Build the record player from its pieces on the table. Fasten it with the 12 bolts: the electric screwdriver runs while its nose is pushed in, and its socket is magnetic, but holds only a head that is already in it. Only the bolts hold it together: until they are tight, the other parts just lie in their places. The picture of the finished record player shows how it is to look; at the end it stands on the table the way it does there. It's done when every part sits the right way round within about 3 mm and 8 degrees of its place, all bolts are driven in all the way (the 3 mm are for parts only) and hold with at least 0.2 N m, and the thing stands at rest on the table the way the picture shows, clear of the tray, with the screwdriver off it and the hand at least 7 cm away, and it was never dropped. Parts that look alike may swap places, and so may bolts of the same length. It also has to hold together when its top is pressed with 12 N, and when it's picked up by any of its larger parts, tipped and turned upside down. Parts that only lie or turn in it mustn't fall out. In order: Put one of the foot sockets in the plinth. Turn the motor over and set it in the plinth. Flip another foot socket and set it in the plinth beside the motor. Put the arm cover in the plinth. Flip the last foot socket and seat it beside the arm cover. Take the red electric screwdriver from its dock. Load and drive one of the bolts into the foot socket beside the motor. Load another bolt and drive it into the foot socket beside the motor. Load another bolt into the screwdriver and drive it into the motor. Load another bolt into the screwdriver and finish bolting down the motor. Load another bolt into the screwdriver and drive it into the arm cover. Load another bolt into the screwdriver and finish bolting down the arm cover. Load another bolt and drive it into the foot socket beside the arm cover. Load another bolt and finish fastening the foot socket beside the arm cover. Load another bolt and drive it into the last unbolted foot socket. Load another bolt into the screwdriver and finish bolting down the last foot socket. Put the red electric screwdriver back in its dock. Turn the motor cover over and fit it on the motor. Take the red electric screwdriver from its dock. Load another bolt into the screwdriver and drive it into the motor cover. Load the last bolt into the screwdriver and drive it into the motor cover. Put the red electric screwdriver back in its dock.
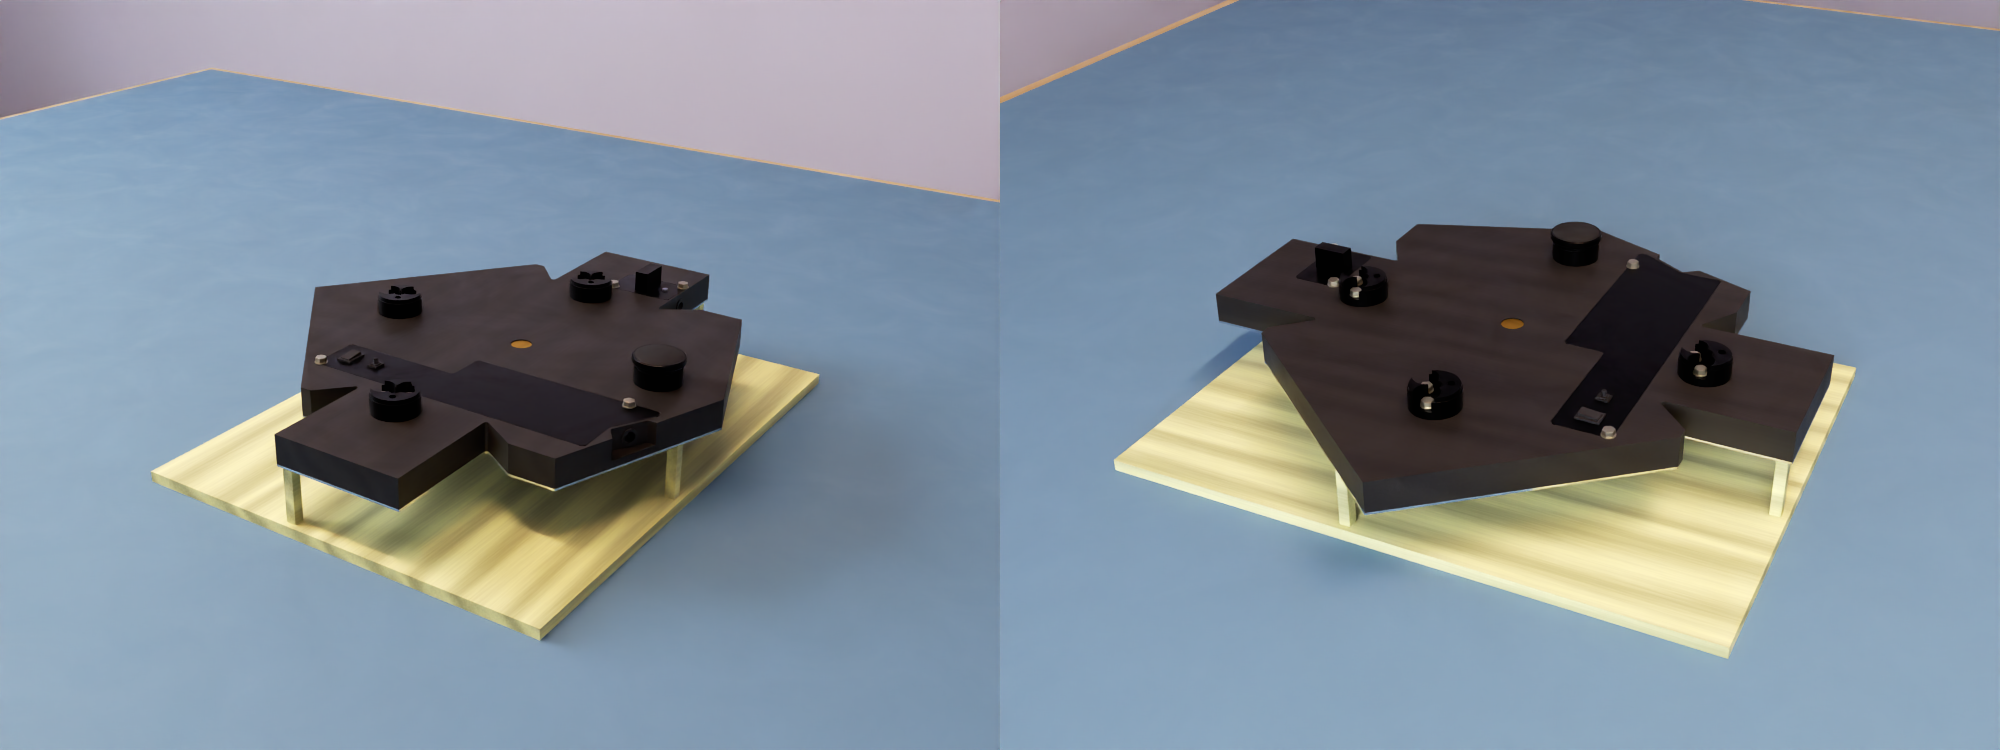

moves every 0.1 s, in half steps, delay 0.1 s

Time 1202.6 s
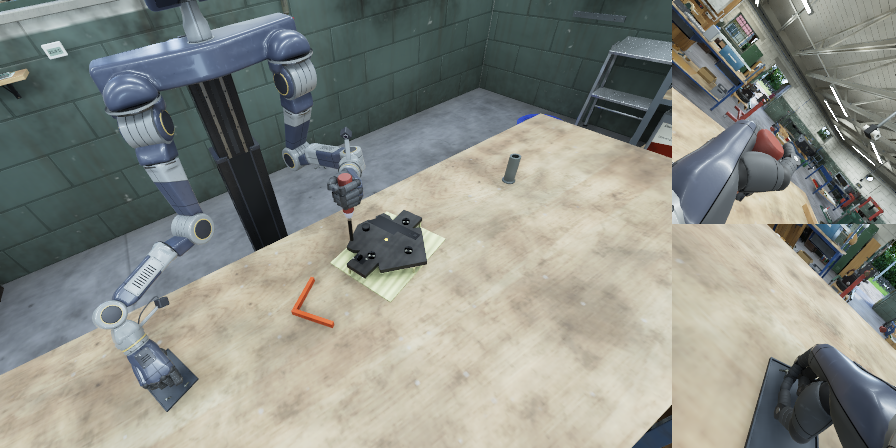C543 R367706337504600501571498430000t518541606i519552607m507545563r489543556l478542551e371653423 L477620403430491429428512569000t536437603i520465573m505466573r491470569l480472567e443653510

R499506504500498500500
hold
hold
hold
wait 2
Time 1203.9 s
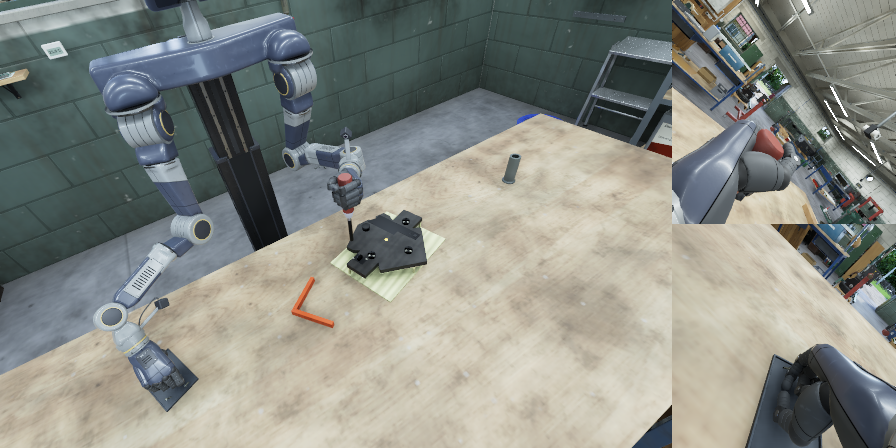C543 R367707337504600501572498430000t518536606i518558608m507544572r490540564l479540558e371652423 L477620403430491429428512569000t536437603i520465573m505466573r491470569l480472567e443653510

Rm499500502
Rm500500502r500500501
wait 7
R500496502
R500490502
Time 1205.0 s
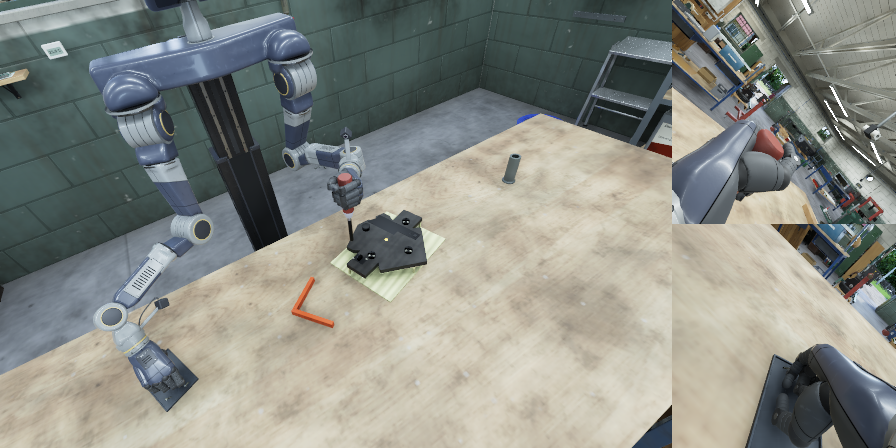C543 R367707337504600501572498430001t518535607i518559608m507543574r490540566l479539559e371652423 L477620403430491429428512569000t536437603i520465573m505466573r491470569l480472567e443653510

R500482502
R500476502
R500474502
R500480502
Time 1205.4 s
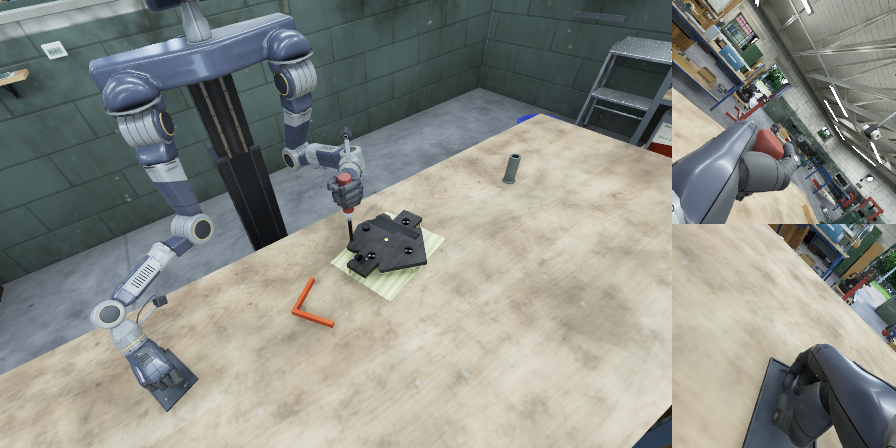C543 R367703337504600501572498430001t518535607i518559608m507543574r490540566l479539559e371653423 L477620403430491429428512569000t536437603i520465573m505466573r491470569l480472567e443653510

R500488500
hold
hold
hold
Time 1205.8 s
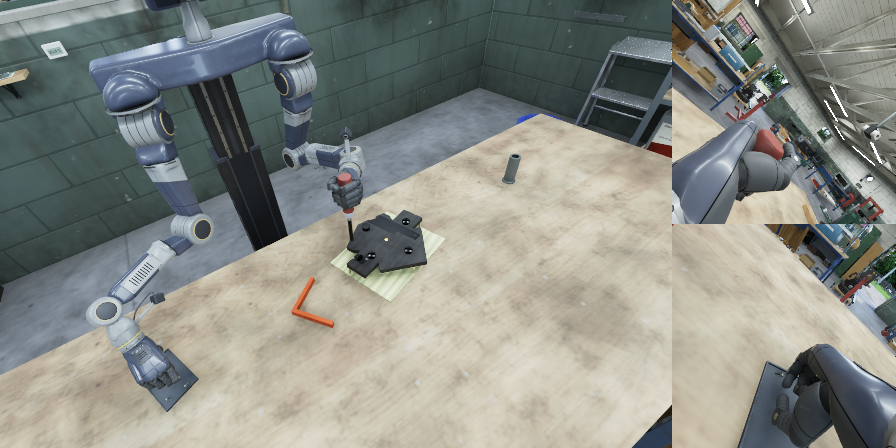C543 R367701337504600501572498430001t518535607i518559608m507543574r490540566l479539559e371652423 L477620403430491429428512569000t536437603i520465573m505466573r491470569l480472567e443653510

hold
hold
hold
Ll497490481
hold
Lt497489494
hold
hold
Ll498489481
hold
hold
Ll498489480
Lt498489492
hold
hold
Lt498489493l499489480
hold
hold
hold
hold
hold
Ll498489481
Li501493479
hold
hold
hold
Lm499491478
hold
hold
hold
hold
hold
hold
hold
hold
Lt499490494
hold
hold
hold
Lt498489493
Lm500491477
hold
hold
hold
hold
Li500493479
Lt497489493r499488477
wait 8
R497498494498506498500 Lm500491478
